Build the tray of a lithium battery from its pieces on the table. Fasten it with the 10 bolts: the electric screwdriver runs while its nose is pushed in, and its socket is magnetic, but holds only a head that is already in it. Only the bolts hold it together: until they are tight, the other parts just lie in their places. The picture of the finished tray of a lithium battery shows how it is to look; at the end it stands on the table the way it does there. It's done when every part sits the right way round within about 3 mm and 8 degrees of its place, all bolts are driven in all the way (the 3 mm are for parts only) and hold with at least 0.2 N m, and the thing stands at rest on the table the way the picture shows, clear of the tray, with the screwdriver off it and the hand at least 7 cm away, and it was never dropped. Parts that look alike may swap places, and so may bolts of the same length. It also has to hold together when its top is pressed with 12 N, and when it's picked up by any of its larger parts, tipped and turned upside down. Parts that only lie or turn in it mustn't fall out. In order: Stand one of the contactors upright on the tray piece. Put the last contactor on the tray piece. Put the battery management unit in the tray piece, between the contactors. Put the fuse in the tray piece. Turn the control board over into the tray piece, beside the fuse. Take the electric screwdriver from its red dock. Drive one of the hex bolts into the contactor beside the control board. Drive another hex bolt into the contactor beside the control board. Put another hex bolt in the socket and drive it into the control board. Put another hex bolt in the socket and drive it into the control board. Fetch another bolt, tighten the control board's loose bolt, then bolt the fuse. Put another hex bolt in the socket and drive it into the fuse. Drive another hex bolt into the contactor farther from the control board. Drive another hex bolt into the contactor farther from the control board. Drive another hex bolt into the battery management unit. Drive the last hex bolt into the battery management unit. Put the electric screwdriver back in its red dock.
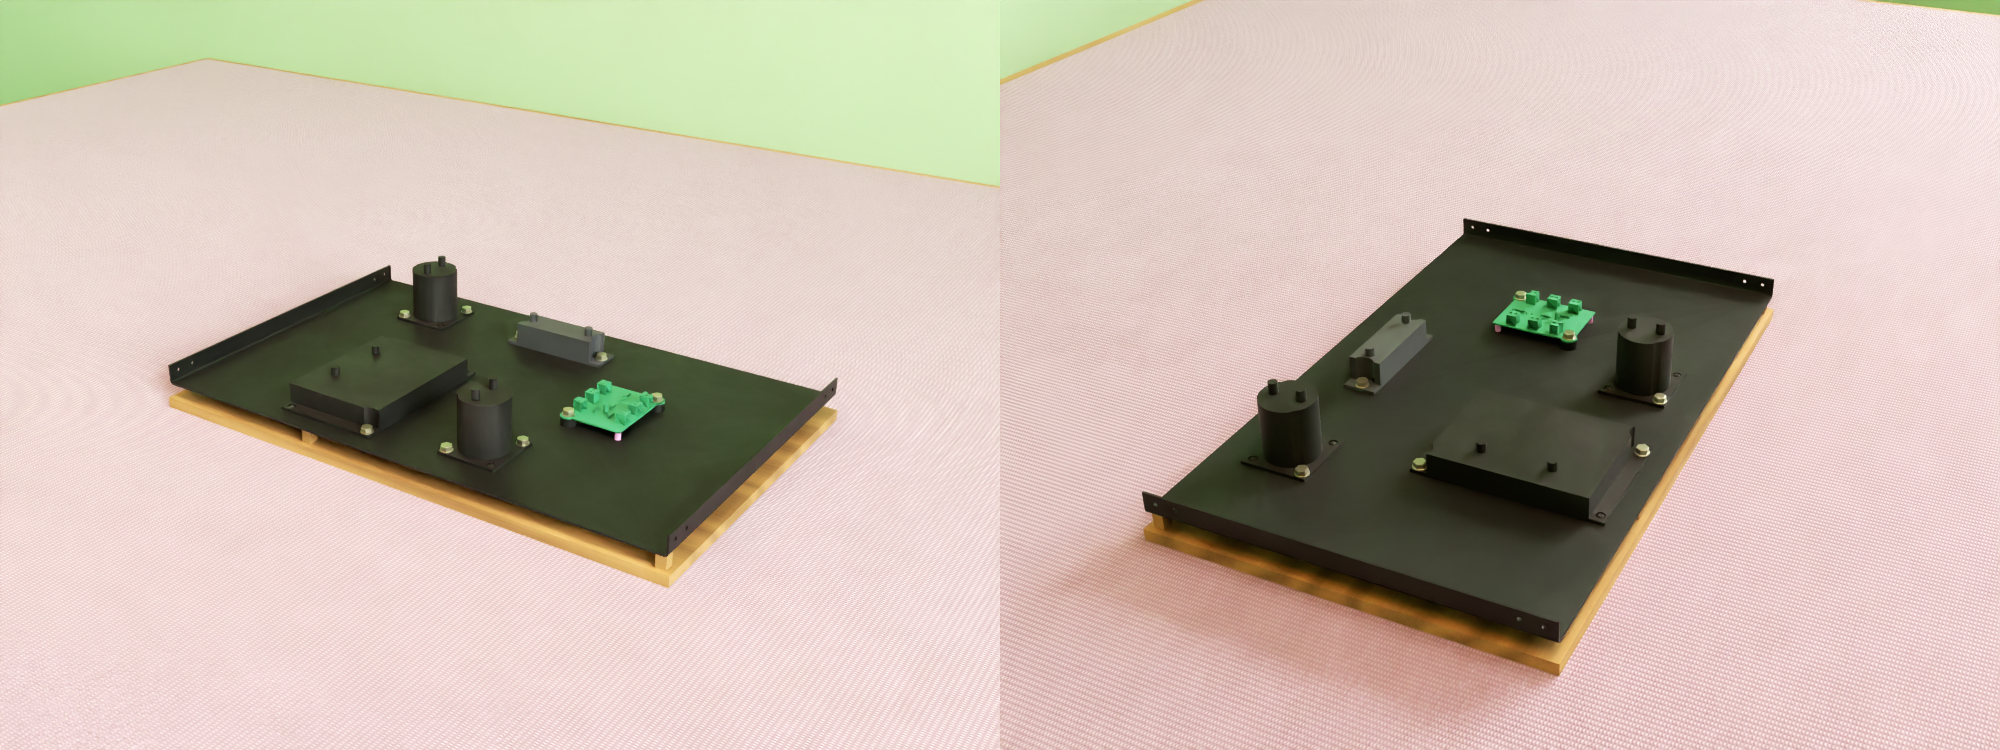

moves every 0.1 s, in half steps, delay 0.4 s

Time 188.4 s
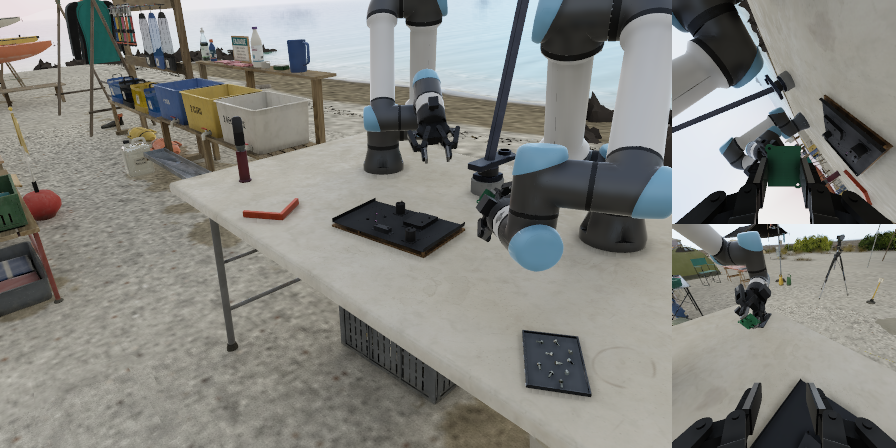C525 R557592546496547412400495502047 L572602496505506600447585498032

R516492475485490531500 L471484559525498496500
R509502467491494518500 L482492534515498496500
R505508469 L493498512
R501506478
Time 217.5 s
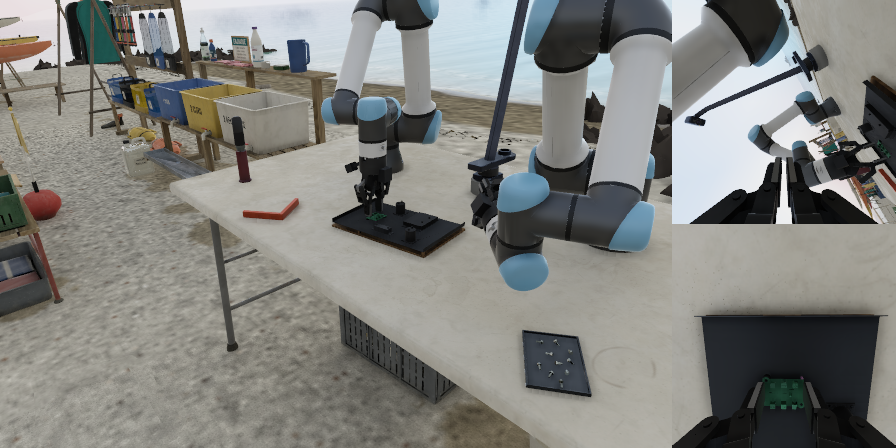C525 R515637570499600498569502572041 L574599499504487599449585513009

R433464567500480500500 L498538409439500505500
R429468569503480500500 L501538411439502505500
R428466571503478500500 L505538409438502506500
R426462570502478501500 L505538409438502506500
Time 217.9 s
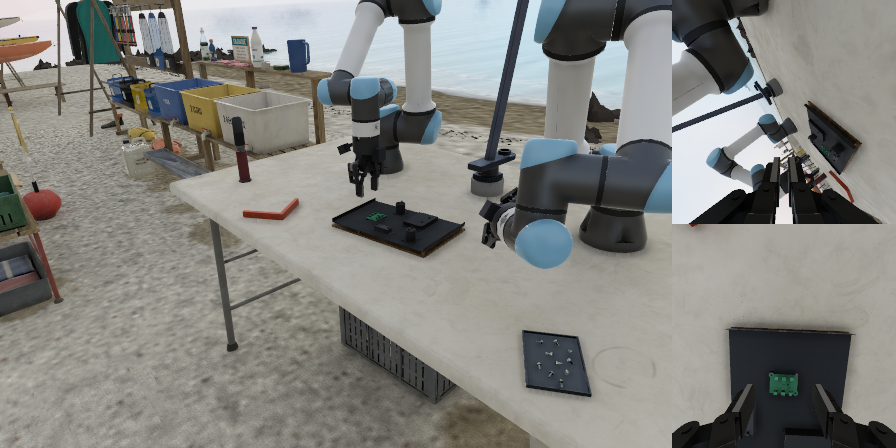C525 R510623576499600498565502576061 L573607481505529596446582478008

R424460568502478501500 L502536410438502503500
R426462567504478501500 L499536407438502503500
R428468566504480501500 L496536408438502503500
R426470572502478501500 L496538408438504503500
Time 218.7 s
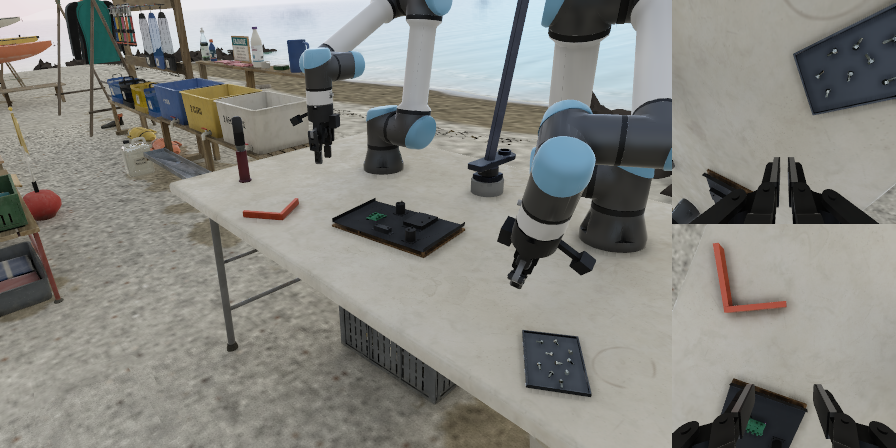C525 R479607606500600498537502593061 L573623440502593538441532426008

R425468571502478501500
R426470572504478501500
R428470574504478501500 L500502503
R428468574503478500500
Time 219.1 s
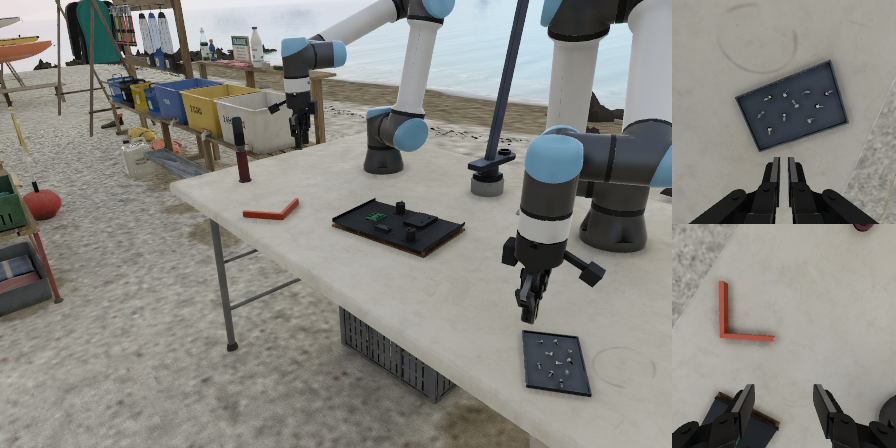C525 R463600622500600498521502598061 L573629424501600503439503421008

R430470568502480501500
R428472566502480501500
R425472567503478500500
R423470570501478498500
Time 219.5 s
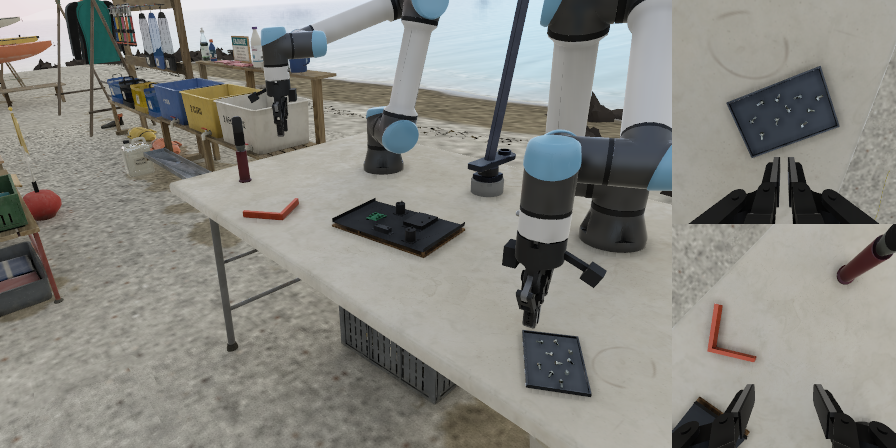C525 R447593638500600499504501600061 L573629423500600500439500421008

R425468571500478500500
R424468568502480501500
R427470565502480501500
R431474566502480501500
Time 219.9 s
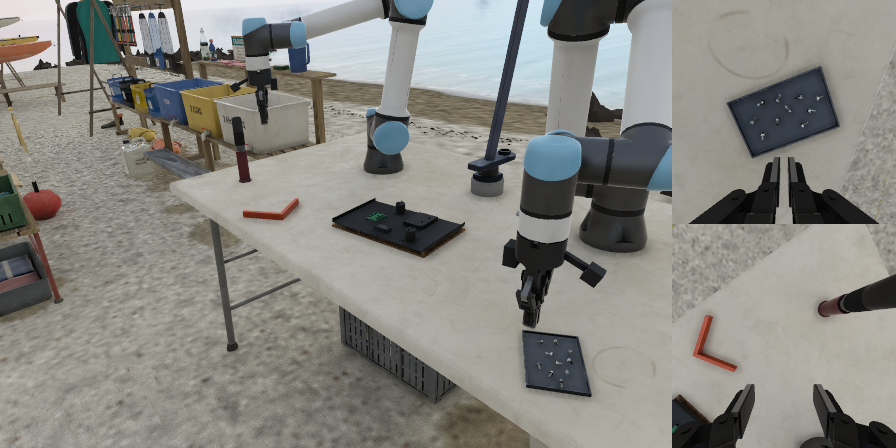C525 R431586653500600499488501599061 L573629423500600500439500421008

R440480560502482501500
R455498547500486500500
R471516529500492500500
R488528513502496501500
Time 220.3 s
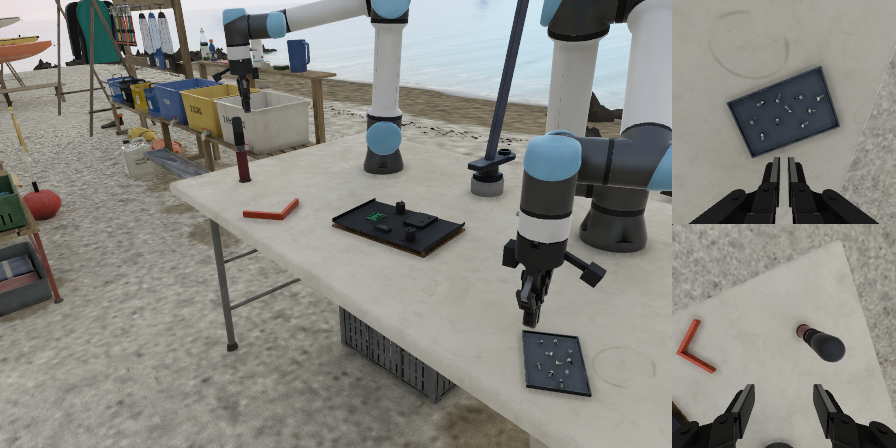C525 R415579668500600499472501596061 L573629423500600500439500421008

R499528504
R503516500
R501506498
hold
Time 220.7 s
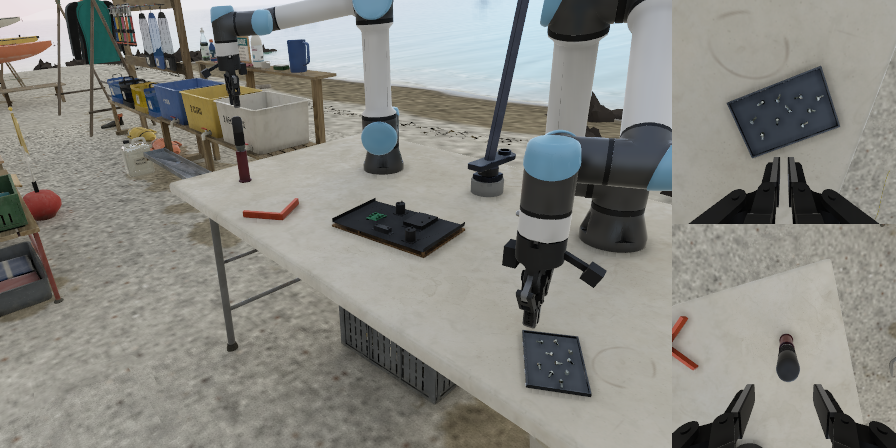C525 R404579679501600499462501592061 L573629423500600500439500421008

hold
hold
hold
hold
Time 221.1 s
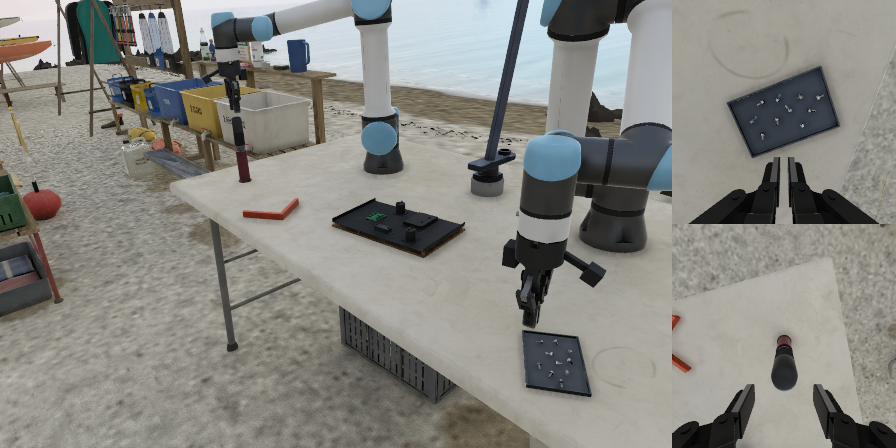C525 R405582679500600500461500592061 L573629423500600500439500421008

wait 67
R500504500 L502504501
R499512502 L505512506
R500524503 L509520512
R502536501 L512526514
R500542500 L514528515
R500542500 L514530518
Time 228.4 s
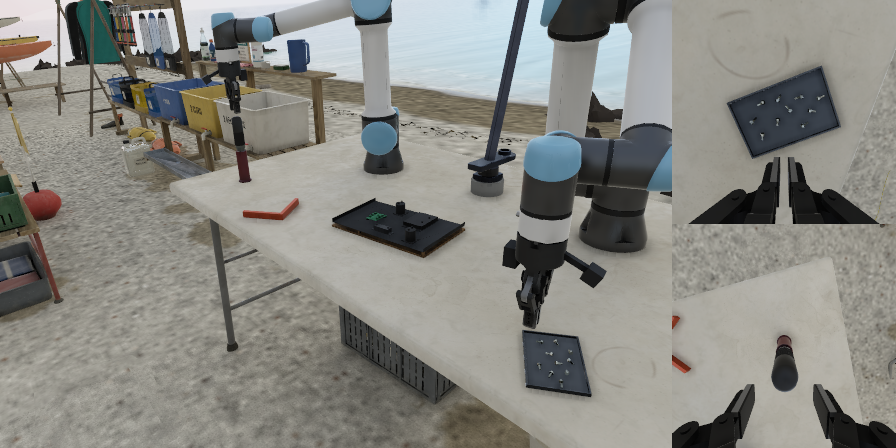C525 R405583679500600500461500592061 L573630423500600500439500421008

R500538500 L512530517
R500530500 L510528513
R500522500 L510524510
R500514500 L507518508
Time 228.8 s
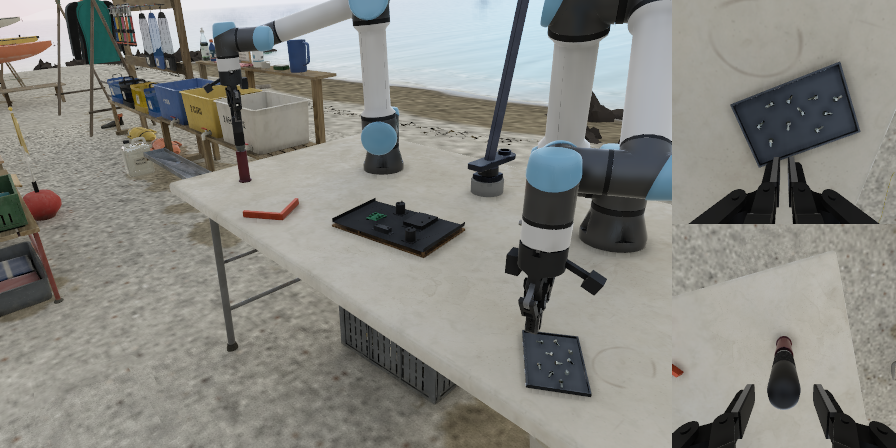C525 R405592679501600500461500592061 L576636427500600500439500421008

R500508500500500500460 L502514504
L500512500
L500510500
L500508500
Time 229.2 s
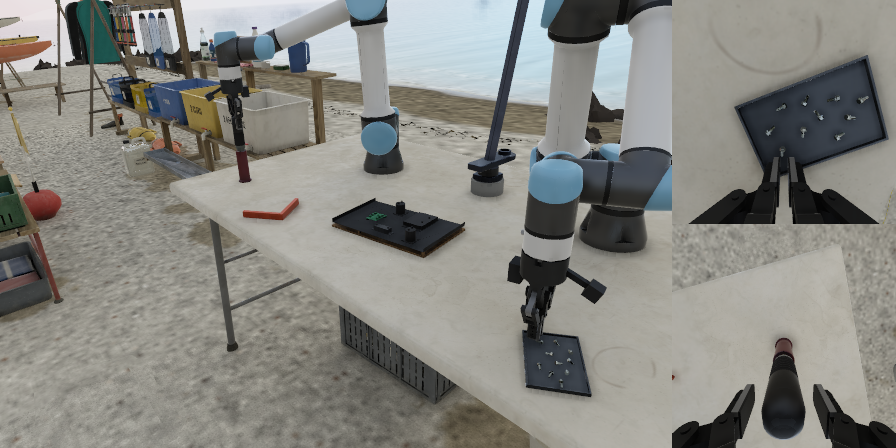C525 R405597679500600500461500592061 L578641429500600500439500421008

hold
hold
hold
hold
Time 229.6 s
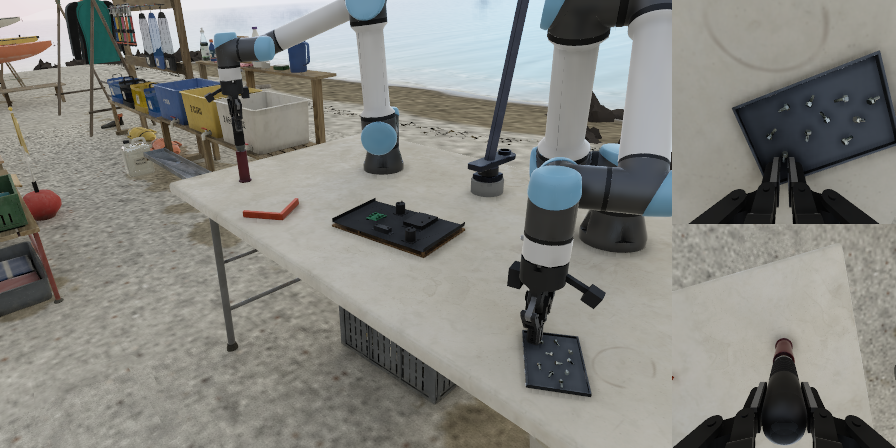C525 R404597679500600500461500592036 L578644430500600500439500421008

hold
hold
hold
hold
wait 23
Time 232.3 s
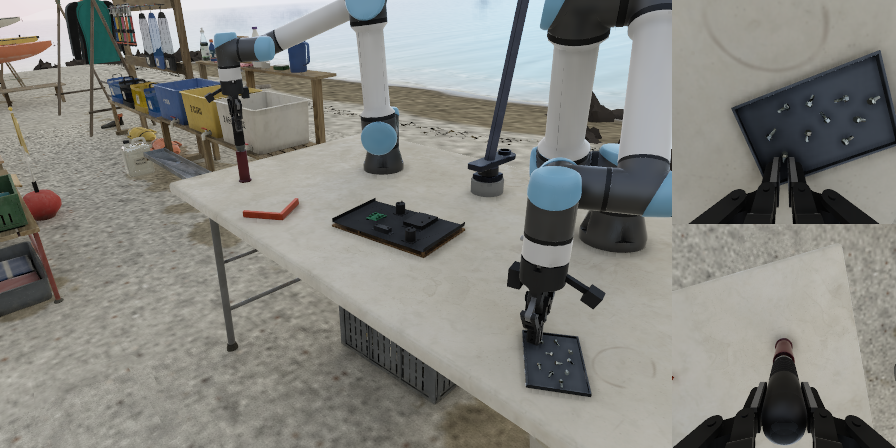C525 R404597679500600500461500592036 L578644430500600500439500421008

hold
hold
hold
hold
hold
hold
hold
hold
hold
hold
hold
hold
hold
hold
L500500500
hold
hold
hold
hold
hold
hold
hold
hold
hold
hold
hold
hold
hold
hold
hold
hold
hold
hold
hold
hold
hold
hold
hold
L500498500
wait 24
L500500500500500500492
hold
hold
hold
hold
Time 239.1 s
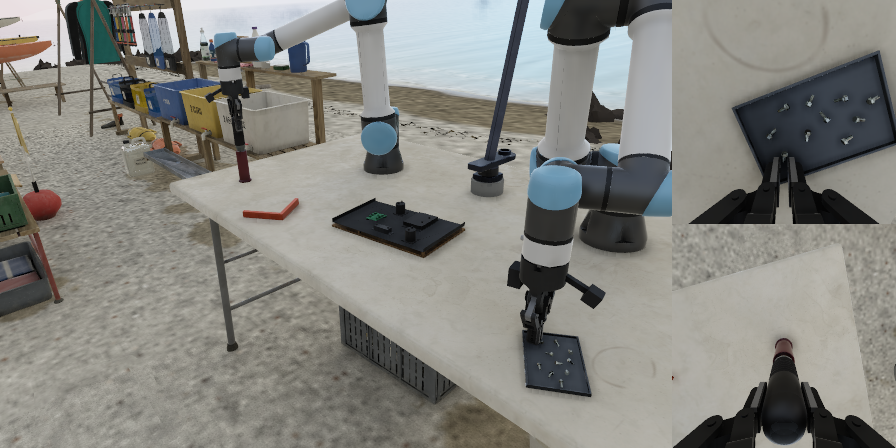C525 R404597679500600500461500592036 L578643430500600500439500421008

hold
hold
hold
L500500500500500500506
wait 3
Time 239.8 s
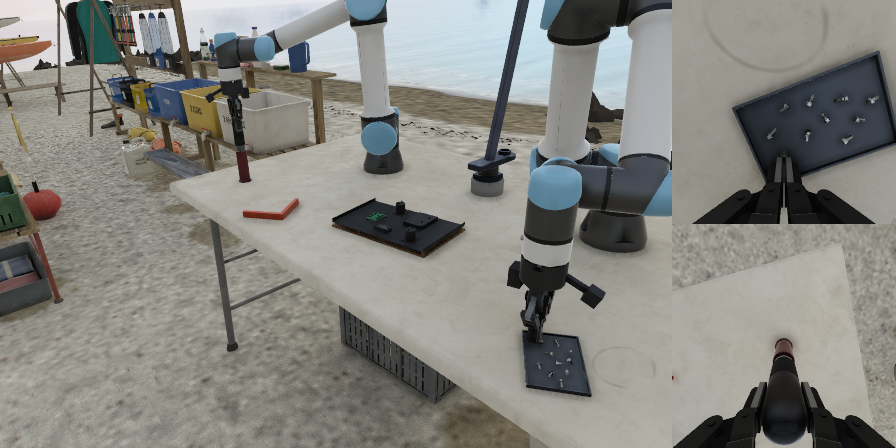C525 R404597679500600500461500592036 L578643430500600500439500421001

hold
hold
hold
hold
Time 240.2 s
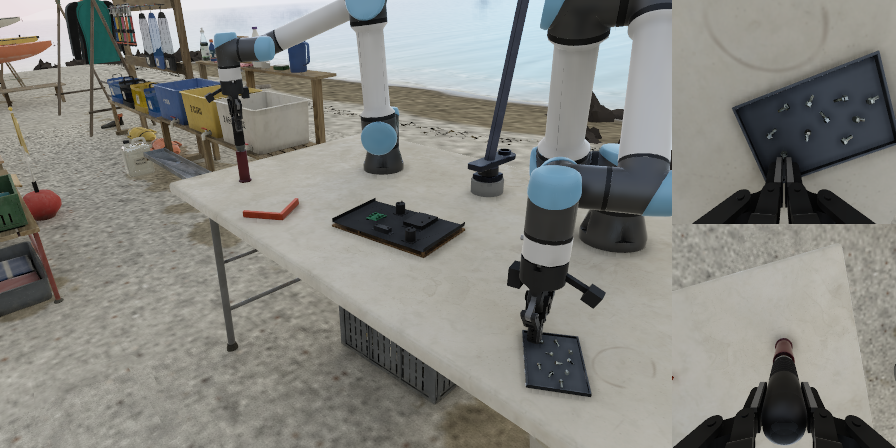C525 R404597679500600500461500592036 L578643430500600500439500421002

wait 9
L500504500
L500506500
hold
L500504500
L500498500
L500490500500500500490
L500482500
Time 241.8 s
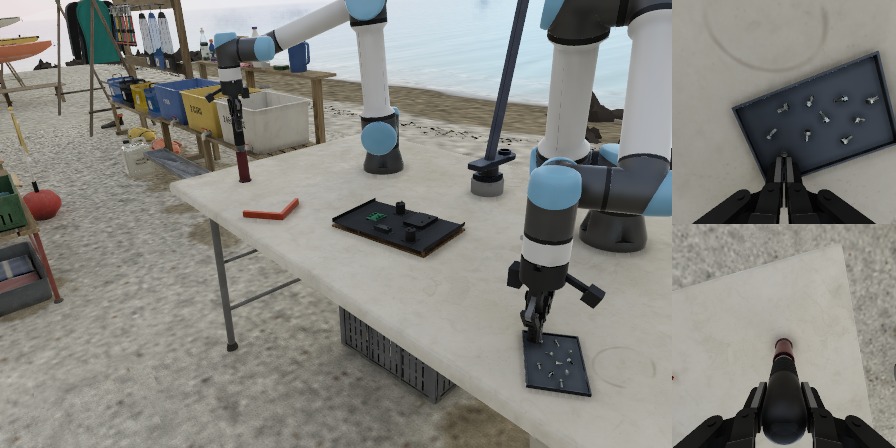C525 R404597679500600500461500592036 L578643430500600499439500421002

L500476500
L500474500
L500476500
L500482500
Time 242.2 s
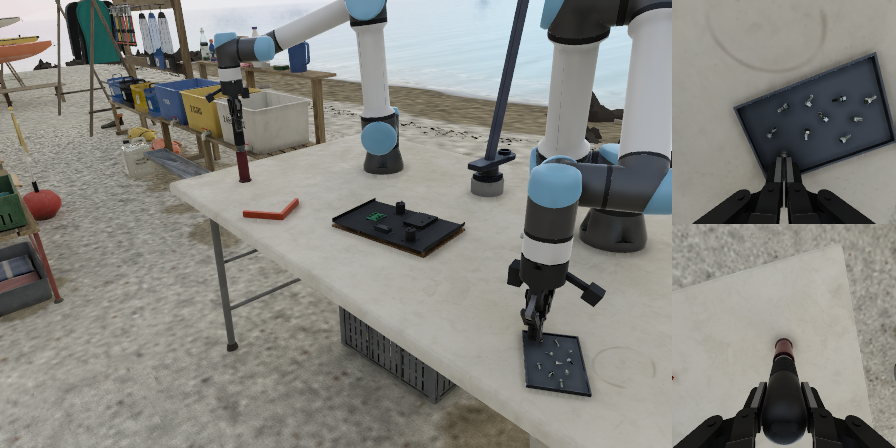C525 R404597679500600500461500592036 L578642430500600499439500421001

L500490500
L500496500
hold
hold
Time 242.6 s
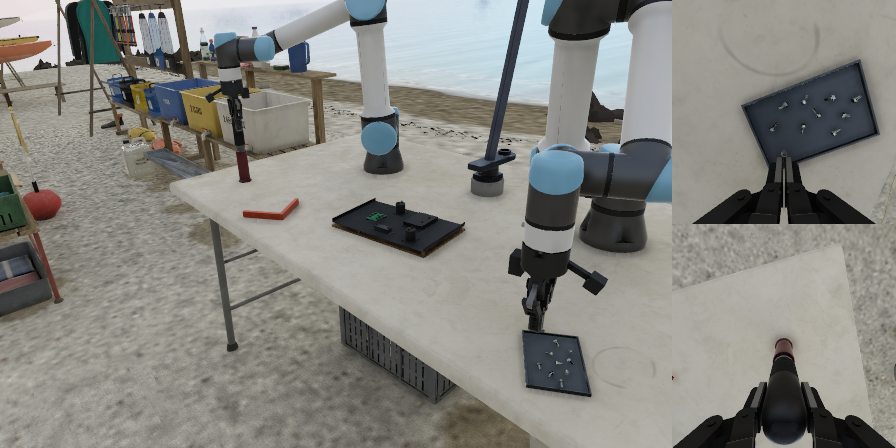C525 R404597679500600500461500592036 L578636429500600499439500421001

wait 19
L498494506504494501500
L495482514508486503500
L490476527515474504500
L483480542525460506500
L482490551531450505500
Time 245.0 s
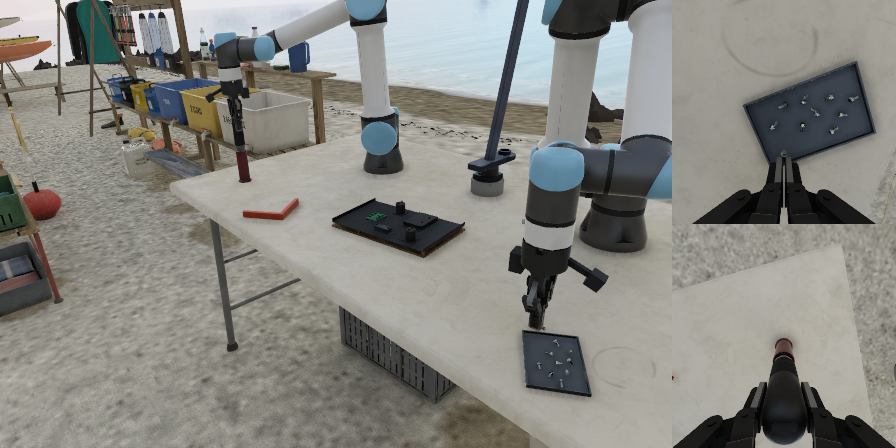C525 R404597679500600500461500592036 L578636429501600499439500421001

L481494556535446503500
L481496556537448500500
L481496556538448499500
L479496559541448495500
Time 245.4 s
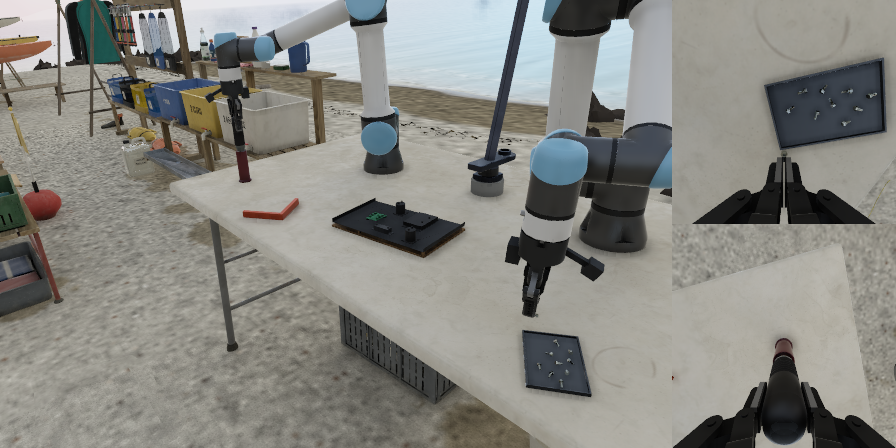C525 R404597679500600500461500592036 L576632435497599510455508411001

L480494560540450493500
L481492558541454488500
L480492557542454487500
L480492557545456483500
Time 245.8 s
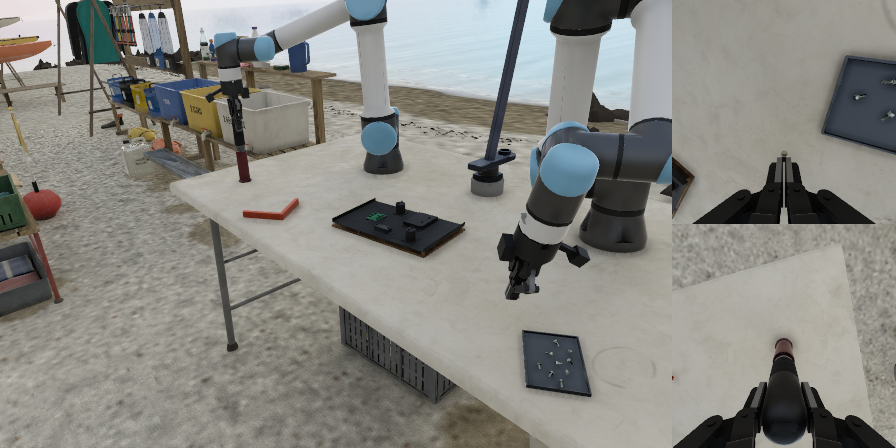C525 R404597679500600500461500592036 L572631448487594532493532405001

L483494557546458482500
L484494555547460480500
L482492554547460477500
L479492554547464473500
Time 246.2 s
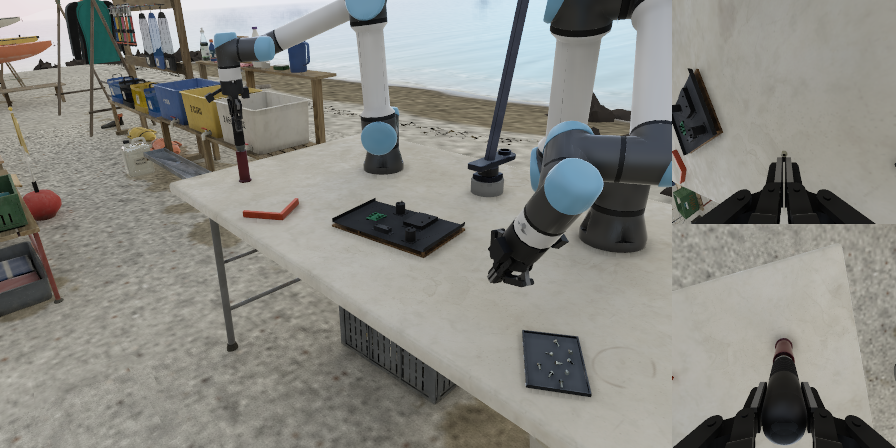C525 R404597679500600500461500592036 L567629460479582553529557423001

L477494555550468473500
R502502501 L477494555550470473500
L480492557550472470500
L481492556549476467500
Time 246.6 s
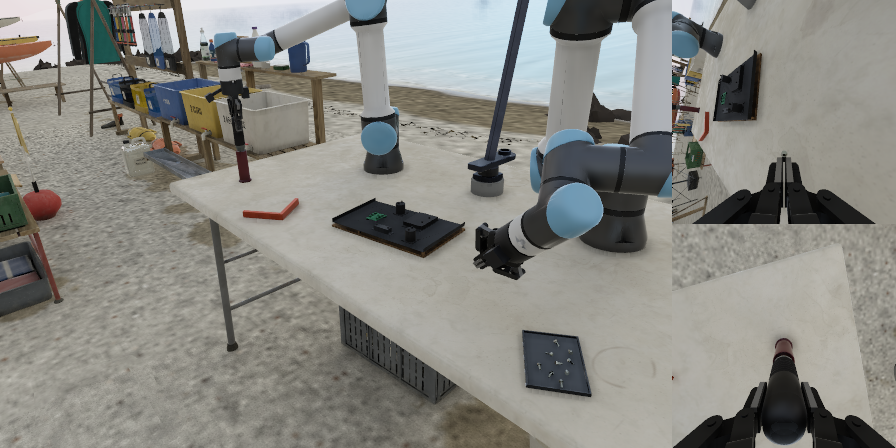C525 R404597679500600500461500592036 L563628472471565570558570459001

R500502500 L483496552549480467500
L484498555552482467500
L483496560553484465500
L484494558552490464500
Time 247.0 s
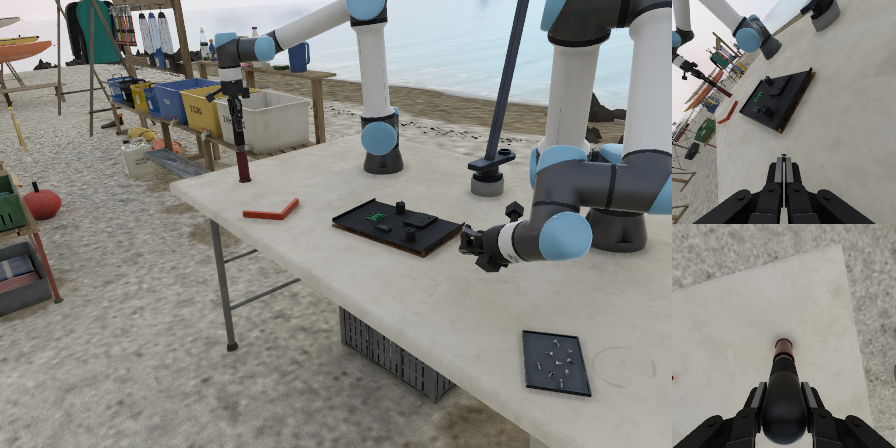C525 R405597679500600500461500592036 L559626485466544583579562499001

L485494554549492464500
L486494542541496471500
L490496527530498480508
L494498515518500489500
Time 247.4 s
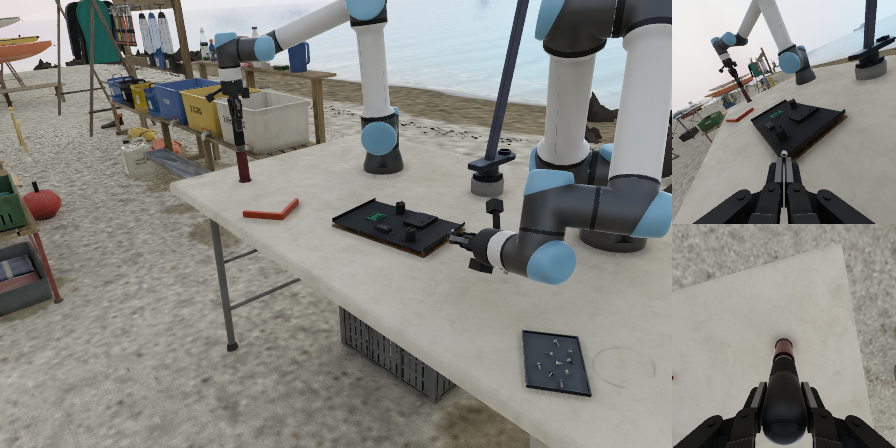C525 R405597679500600500461500592036 L555625497462521590589534530001

hold
R500500500 L502500497496500502500
hold
hold
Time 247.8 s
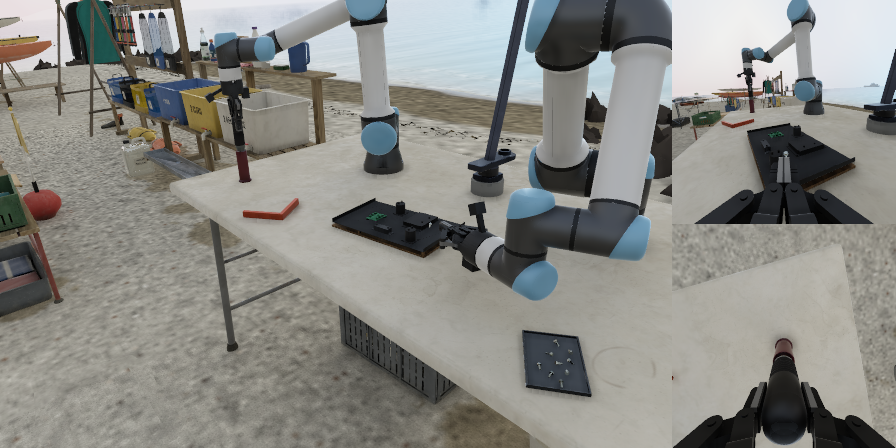C525 R405597679500600500461500592036 L552624506461502592592503538005

hold
hold
hold
hold
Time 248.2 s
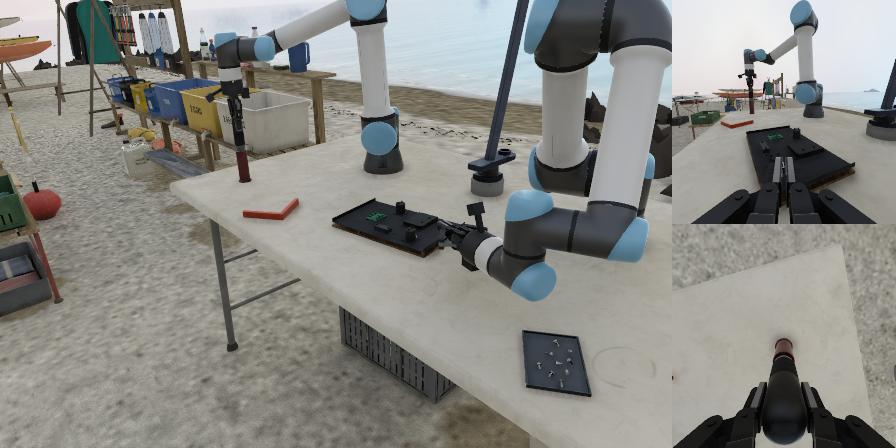C525 R405597679500600500461500592036 L552624506462501592592502538004

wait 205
L499500502499500502507
L497502508486500505500
L495502516472500511500
L494502525456502515500
L491502528447504518500
L492500531440508520500
L495500531438510519500
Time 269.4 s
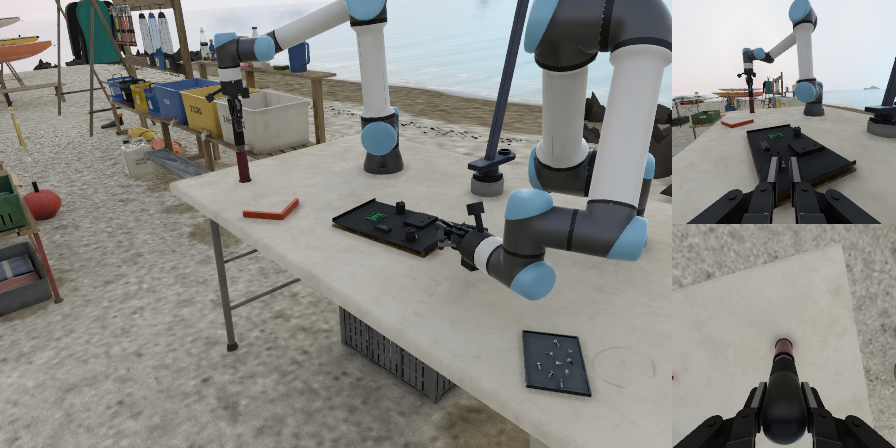C525 R405597679500600500461500592036 L552624507462504592592505538010

L493498532438514519500
L493498532440516517500
L492500531441518516500
L490502530440522513500
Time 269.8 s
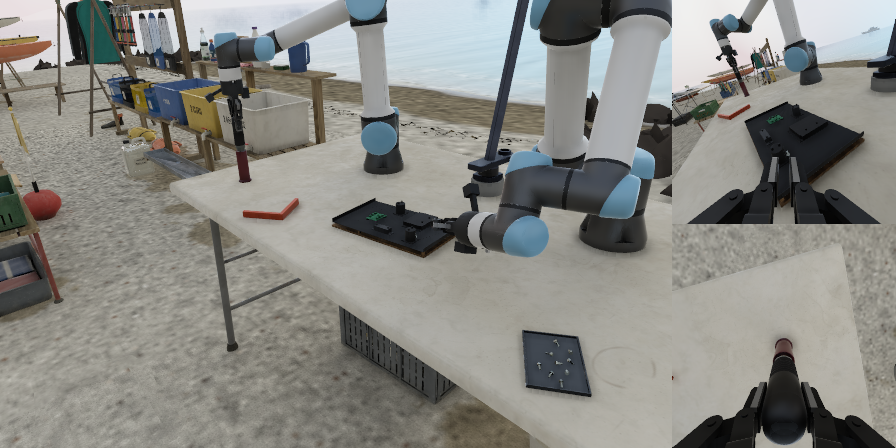C525 R405597679500600500461500592036 L550625513463532587591531528011

L490504530442526511500
L490504530443528510500
L492502531444530505500
L493498530445530504500
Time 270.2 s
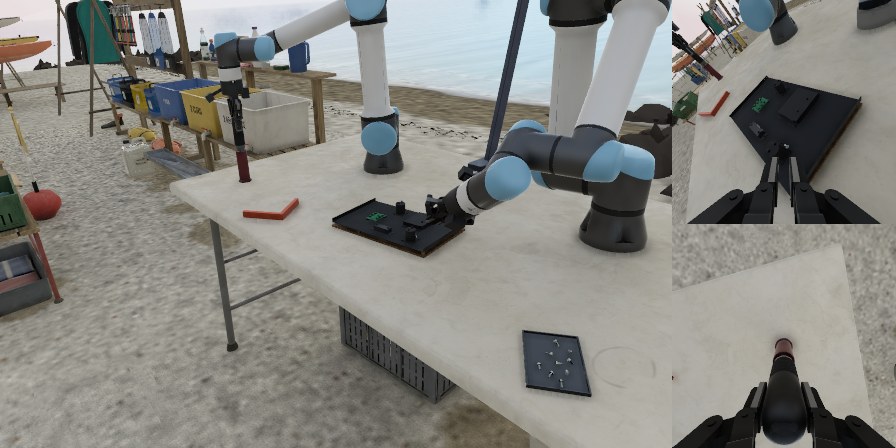C525 R405597679500600500461500592036 L548624520466563570587549498011

L494496525446532499500
L495496524447534498500
L494496525449536495500
L493500527452536491500
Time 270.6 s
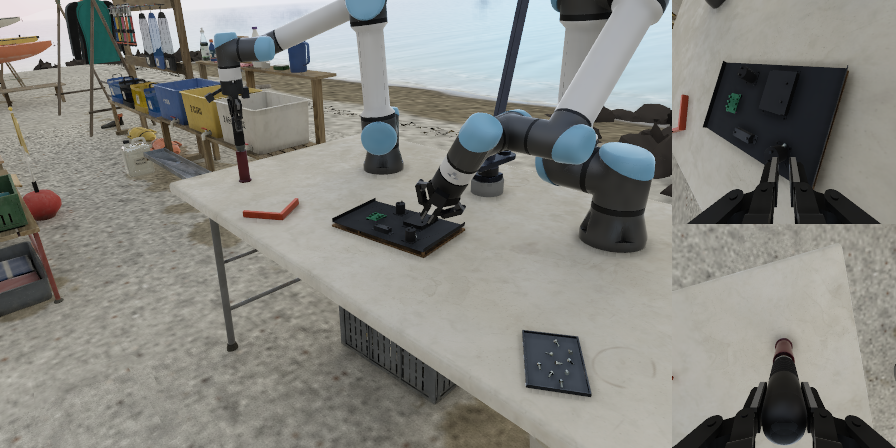C525 R405597679500600500461500592036 L546625527474586544579545458011

L492510521460528490500
L495520514473518493500
L498528506486510495500
L497526500496504499500
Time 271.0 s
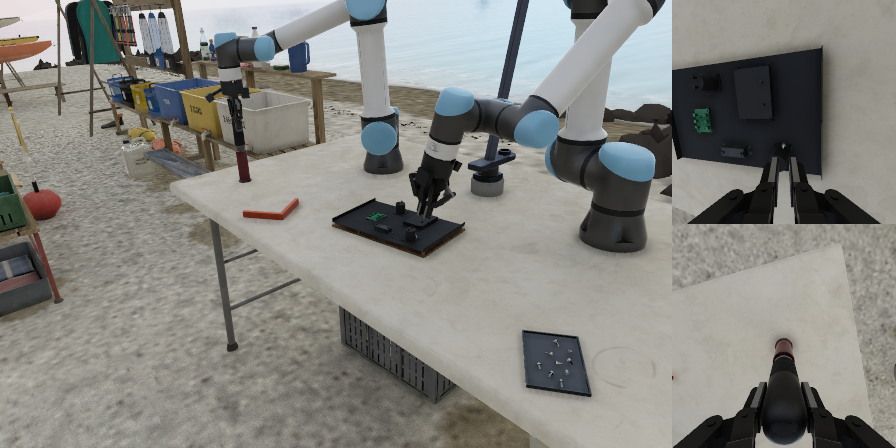C525 R405597679500600500461500592036 L545624533483598513564521426011

L498518499
hold
hold
hold
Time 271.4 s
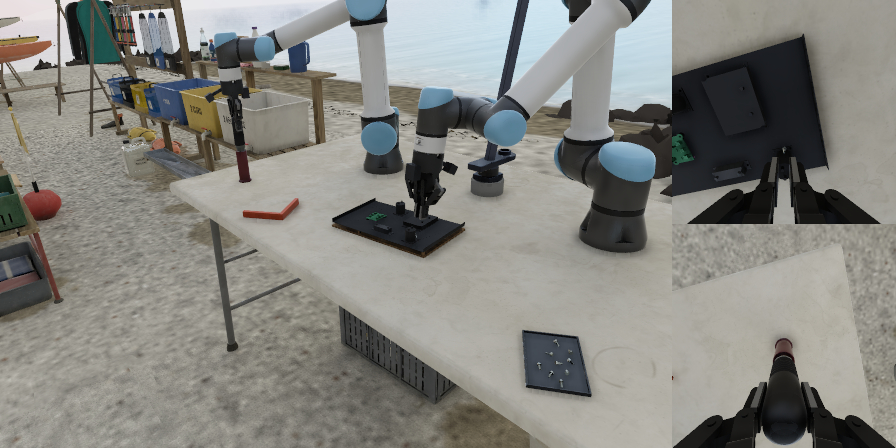C525 R405597679500600500461500592036 L543629536489599493552500414011

hold
hold
hold
hold
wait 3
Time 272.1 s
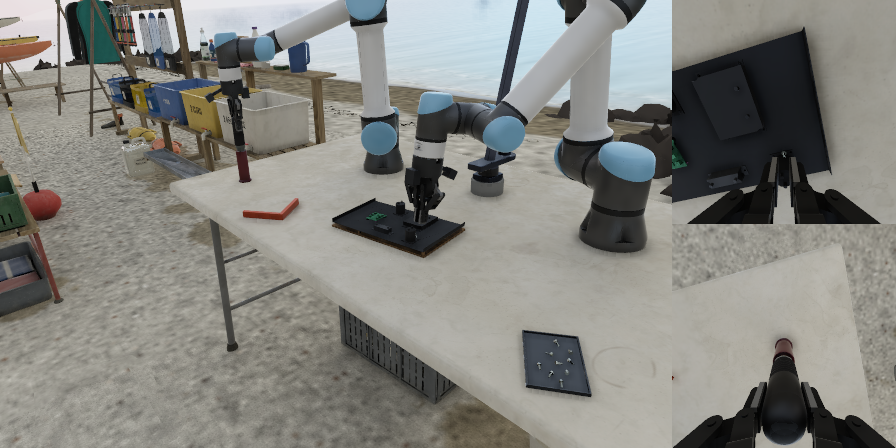C525 R405597679500600500461500592036 L543630536488599494552500414011

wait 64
L498506499
L497514500
L498522499
L498526499
L498524499
L498520499
L498514499
L498510499
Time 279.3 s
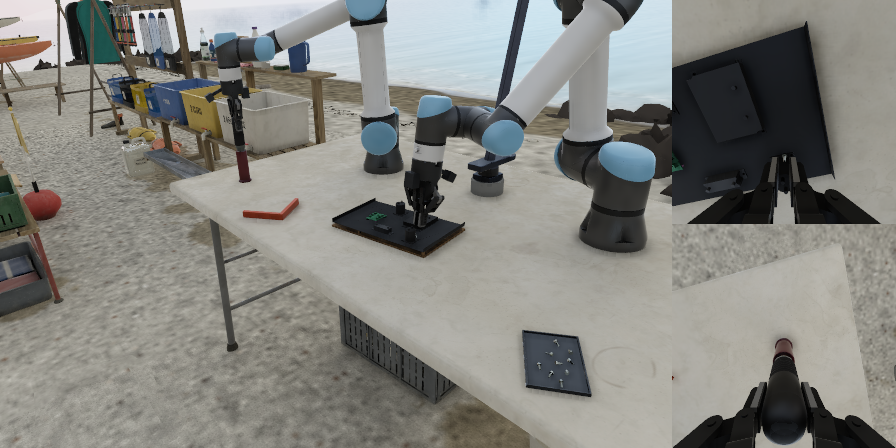C525 R405597679500600500461500592036 L543633536489599494552500414011

L497508500
hold
L500504500
hold
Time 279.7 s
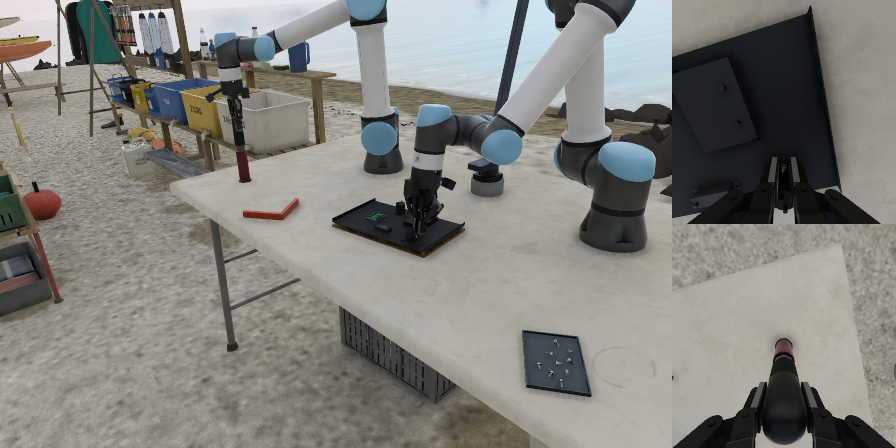C525 R405597679500600500461500592036 L542638536489599494552500414011

hold
L500500500500500500495
hold
hold
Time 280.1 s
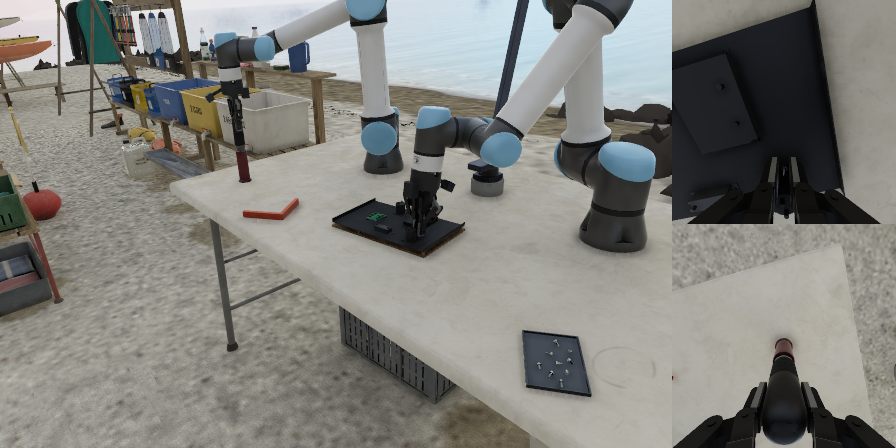C525 R405597679500600500461500592036 L542639536489599494552500414011

hold
hold
L500500500500500500497
hold
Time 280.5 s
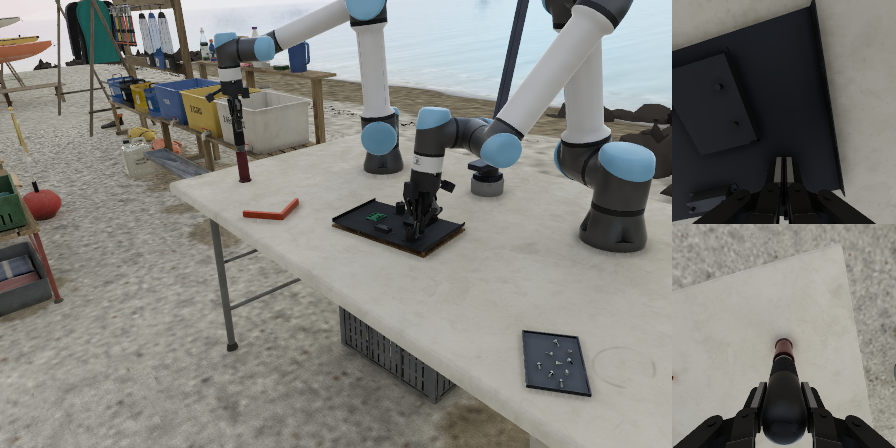C525 R405597679500600500461500592036 L542639536488599494552500414002

hold
hold
hold
hold
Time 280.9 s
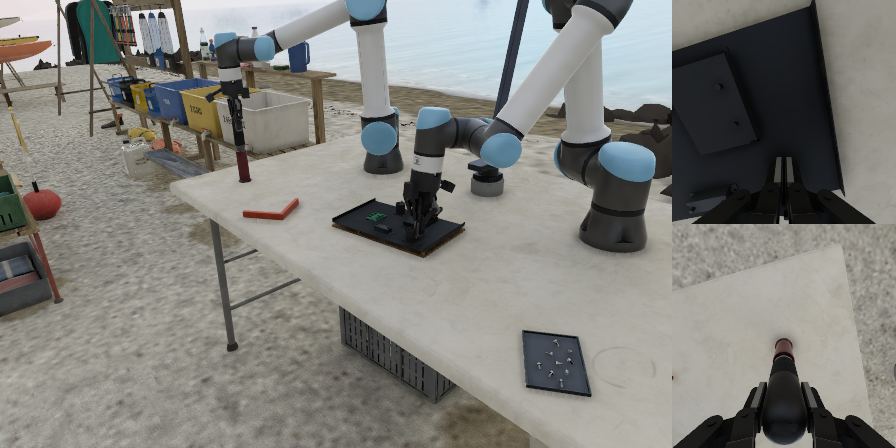C525 R405597679500600500461500592036 L542639536488599494552500414001

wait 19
L500498500
L503496500
L504488501
L506480502
L506468505
L507460508
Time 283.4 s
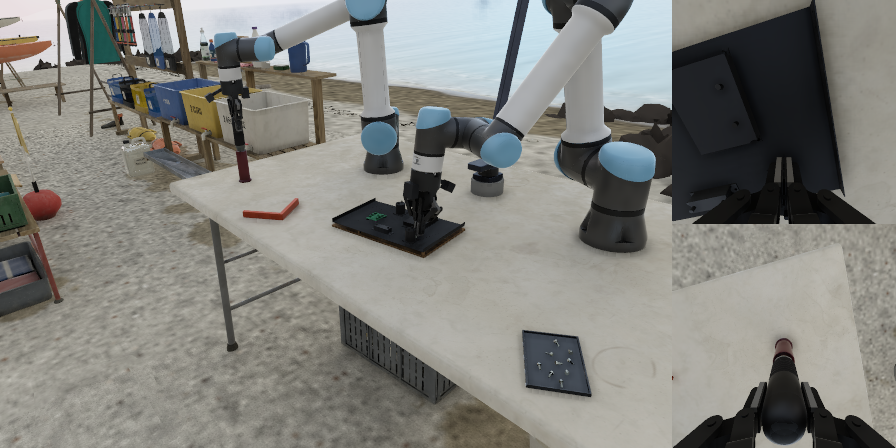C525 R405597679500600500461500592036 L542639535488599494552500414002

L505460506
L503466502
L503478500
L502492501
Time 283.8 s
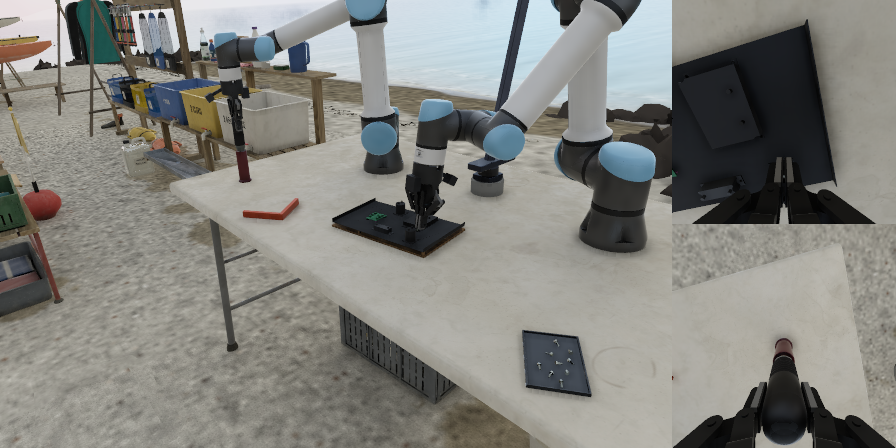C525 R405597679500600500461500592036 L544633536488599494552501414002

hold
hold
hold
hold
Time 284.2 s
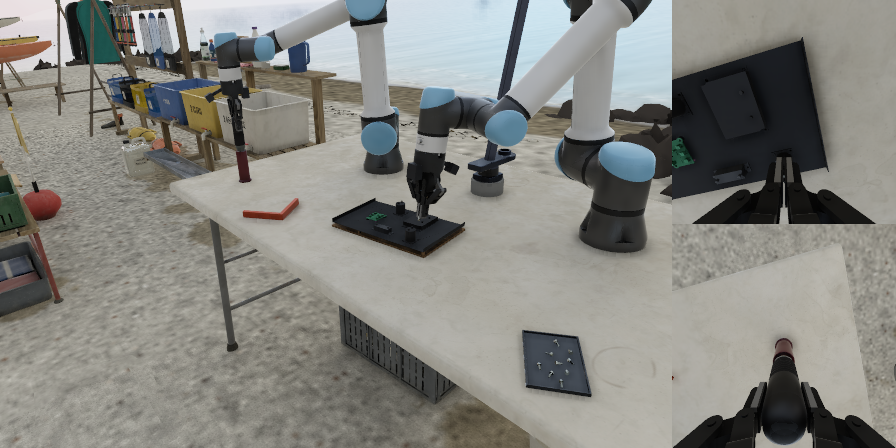C525 R405597679500600500461500592036 L544627537488599494552501414002

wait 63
L501500498
L506500482499502494500
L512500457502504487500
L520504430504506478500
L526508412505508474500
L529510404505510469500
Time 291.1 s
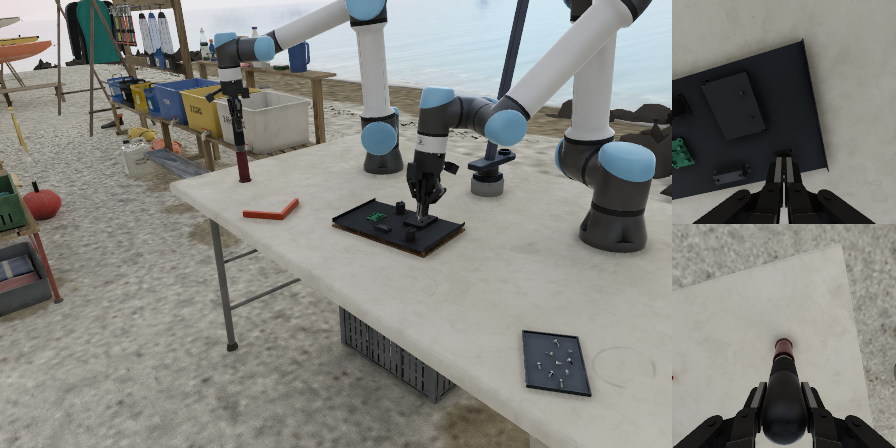C525 R405597679500600500461500592036 L544627537489599494552500414002

L530506405505510469500
L533504405505510469500
L535506399505510469500
L535508399508510469500
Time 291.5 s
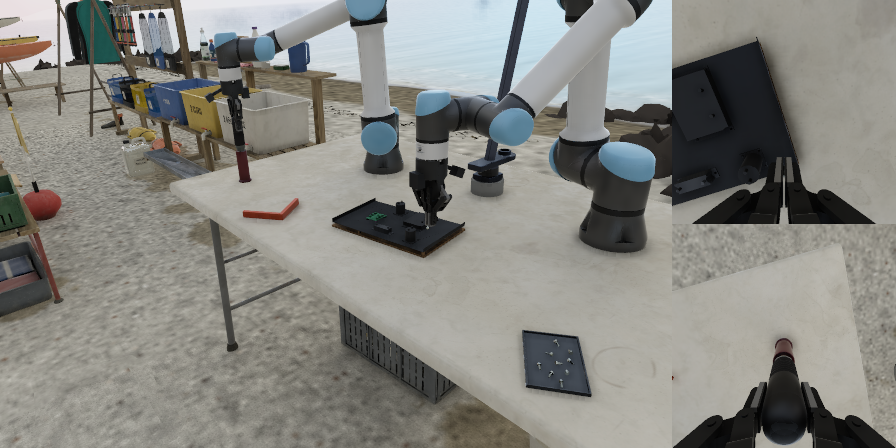C525 R405597679500600500461500592036 L549628523503600496547495412002

L533508402508510469500
L532506399507510468500
L534502401508510469500
L534502401508508469500
